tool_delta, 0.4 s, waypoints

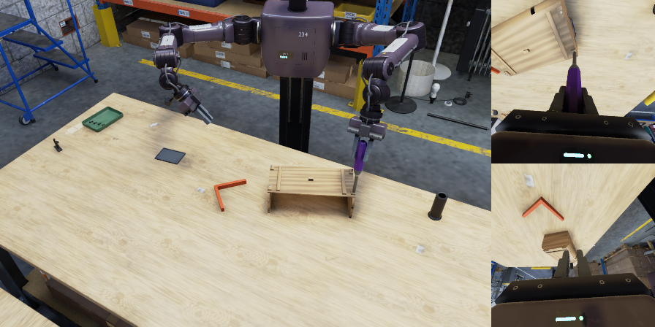R -181 926 1334, 63 76 -17, 26 0 97, 14. L 337 904 1065, -18 93 -33, 87 0 -50, 28. Base. Camera 1189, -3 65 76, 100 4 0

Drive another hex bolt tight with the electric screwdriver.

R500499500500500500500 L502500505500502500472 B500500500
